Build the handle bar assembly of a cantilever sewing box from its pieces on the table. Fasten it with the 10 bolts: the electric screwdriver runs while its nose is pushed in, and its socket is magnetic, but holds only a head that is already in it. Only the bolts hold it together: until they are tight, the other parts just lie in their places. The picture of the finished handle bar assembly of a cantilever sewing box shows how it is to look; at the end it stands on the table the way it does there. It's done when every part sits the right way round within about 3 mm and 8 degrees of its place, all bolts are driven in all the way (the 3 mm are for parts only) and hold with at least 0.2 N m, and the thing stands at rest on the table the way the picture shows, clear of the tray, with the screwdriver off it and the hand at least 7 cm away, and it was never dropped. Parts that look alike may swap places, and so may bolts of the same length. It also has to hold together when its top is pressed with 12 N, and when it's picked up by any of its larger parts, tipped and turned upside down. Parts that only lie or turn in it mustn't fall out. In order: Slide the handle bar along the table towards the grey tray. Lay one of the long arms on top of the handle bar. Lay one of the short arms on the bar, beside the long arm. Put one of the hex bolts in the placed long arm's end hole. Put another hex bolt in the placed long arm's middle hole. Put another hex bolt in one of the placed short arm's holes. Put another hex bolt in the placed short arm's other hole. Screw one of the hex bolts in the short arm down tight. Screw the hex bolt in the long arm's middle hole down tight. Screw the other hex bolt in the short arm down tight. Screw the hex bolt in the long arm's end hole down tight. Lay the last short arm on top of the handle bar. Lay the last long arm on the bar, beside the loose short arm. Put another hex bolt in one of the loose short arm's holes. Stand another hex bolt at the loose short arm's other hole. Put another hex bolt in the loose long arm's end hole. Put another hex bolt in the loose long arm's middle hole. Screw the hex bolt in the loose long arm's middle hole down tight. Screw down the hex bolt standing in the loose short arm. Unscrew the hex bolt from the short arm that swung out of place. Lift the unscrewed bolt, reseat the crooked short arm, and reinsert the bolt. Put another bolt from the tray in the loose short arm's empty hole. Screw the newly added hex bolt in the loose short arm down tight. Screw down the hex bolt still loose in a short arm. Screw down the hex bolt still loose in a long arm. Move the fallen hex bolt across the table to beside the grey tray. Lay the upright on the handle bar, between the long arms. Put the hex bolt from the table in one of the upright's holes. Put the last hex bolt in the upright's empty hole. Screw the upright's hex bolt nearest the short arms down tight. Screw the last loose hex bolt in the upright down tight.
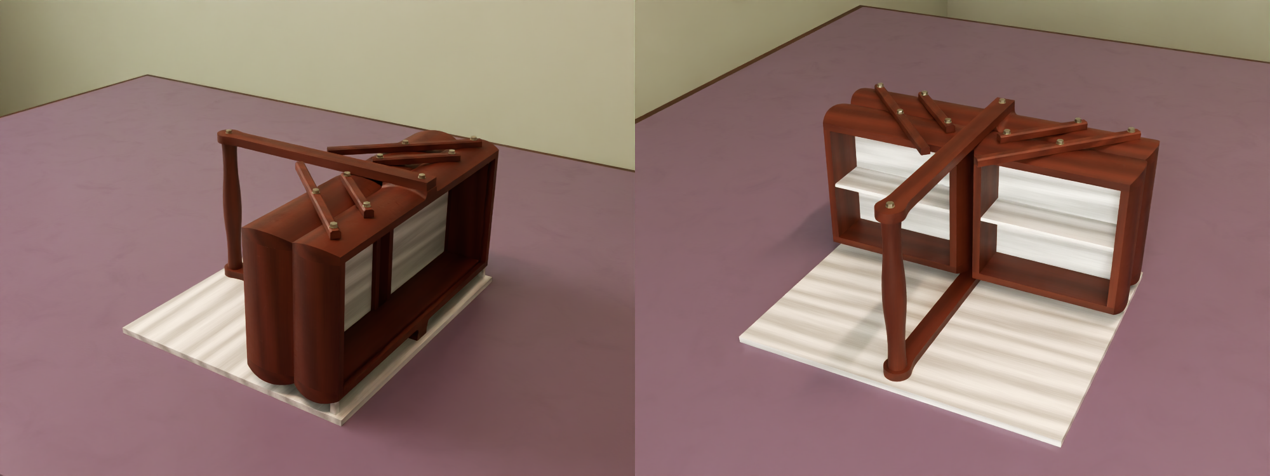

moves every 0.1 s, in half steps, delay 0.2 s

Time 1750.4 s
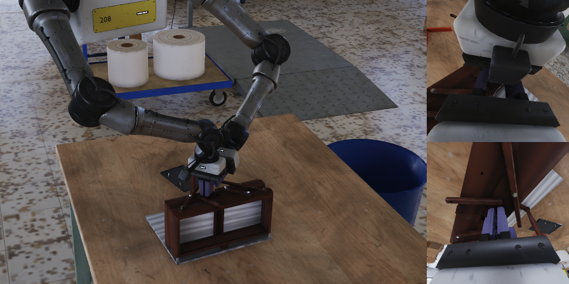C527 R503749657497600503406497535004e431670637 L506741660469537412406500533032e551682763

R482544503499478502500 L497500500499478502500
R482544503499472502500 L497500500500470503500
R482544503499464502500 L496502502500464503500
R482544503499462502500 L496504502500462503500
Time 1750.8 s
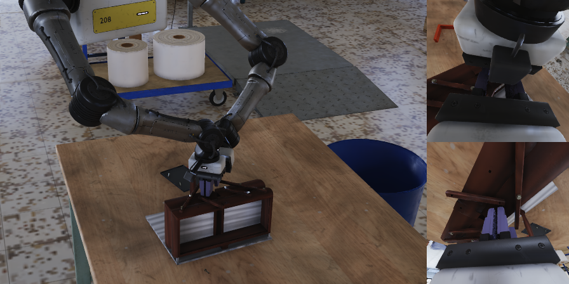C527 R503749656497600502402497517004e431669636 L505741660486537408401500515032e551682761

R482544503499464502500 L497504500500462503500
R482544503499462502500 L497504500500462503500
R482544503499462502500 L497504500500462503500
R482544503499462502500 L497504500499462502500
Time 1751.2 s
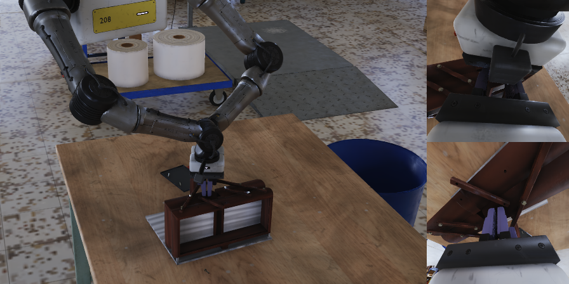C527 R503749656497600501400497493004e432668636 L504741660509537408400500491032e546687760

R482544503499462502500 L497502500499462502500
R482544503499462502500e505508510 L498502499500462503500
R482544503499464502500 L498502499500462503500
R482544503499462502500 L498502499499460502500
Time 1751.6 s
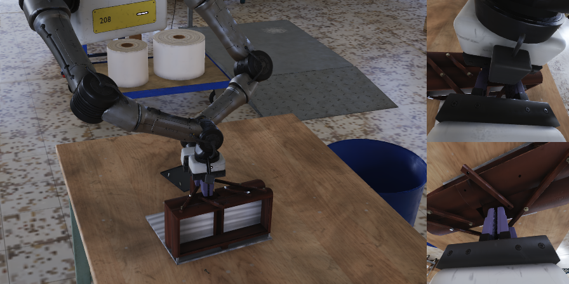C527 R502749655497600500407497462004e433666635 L502741660537537415408501461032e537694758

R482544503499462502500 L498502499499460502500
R482544503499462502500 L498504499499460502500
R482544503499470502500 L497504500499468502500
R482544503499484502500 L499504502499482502500
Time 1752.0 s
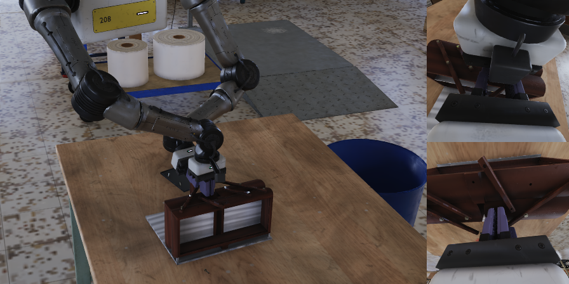C527 R502749655497600499420497441004e434665635 L501741659557537426421501439032e526700754

hold
hold
R482544503499500502500 L500504503500498503500
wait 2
L500504503500498503522
hold
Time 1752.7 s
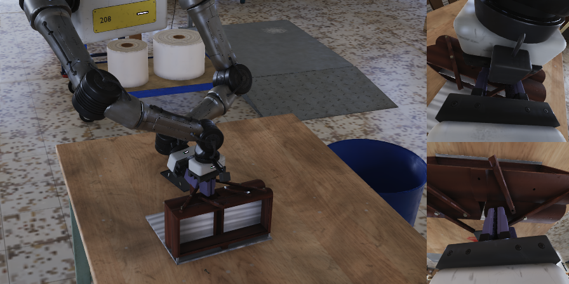C527 R502749655497600499424497435004e434664635 L501741659562537431425500433032e523701753

hold
hold
hold
hold
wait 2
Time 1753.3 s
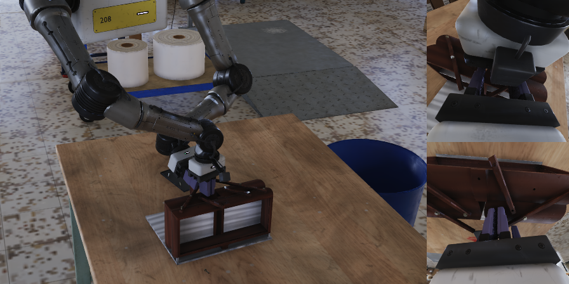C527 R502749655498600499424498435004e434664635 L502742659562537431426500433053e523701753

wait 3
R483540501 L492498509
R485536502 L485494517
R487530502 L476488527
R490524502 L470482535
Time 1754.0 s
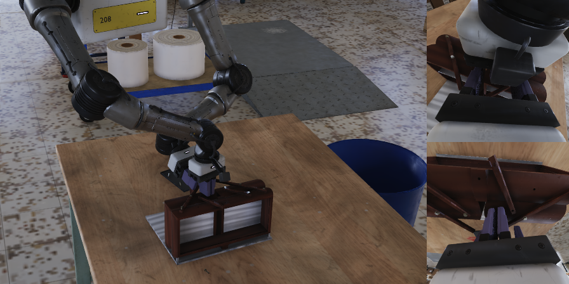C527 R502749655498600499424498435004e434664634 L500741660562538431426500433054e523702754

R493518502 L467480540
R494512500 L468478539
R496508499 L471478533
R497506500 L475482526
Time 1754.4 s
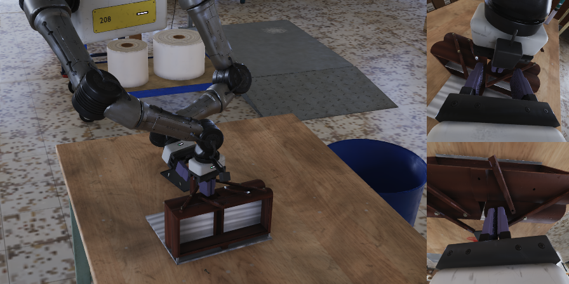C527 R502749655497600498424497435005e434664635 L494736668562538431426500433054e522703758

R498504499 L481488518
L487496512
L495500506
L499500502
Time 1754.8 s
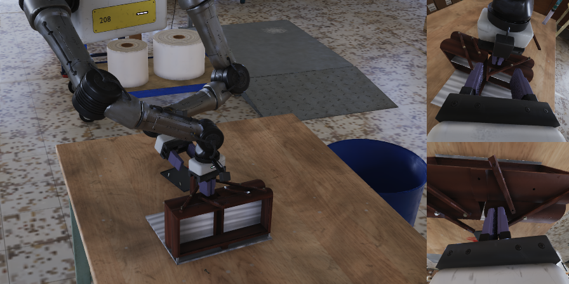C527 R502749655497600498424497435005e434664635 L490733672562538431426500433054e521704761

hold
hold
hold
hold
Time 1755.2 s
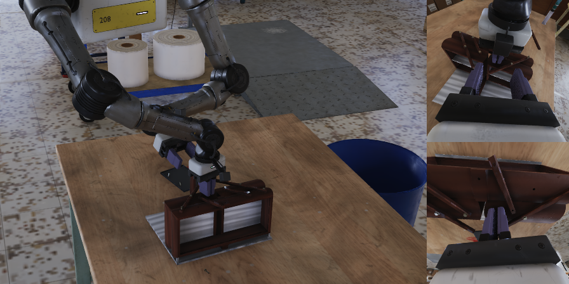C527 R502749655497600498424497435005e434664635 L490733672562538431426500433054e521704761

hold
hold
hold
hold
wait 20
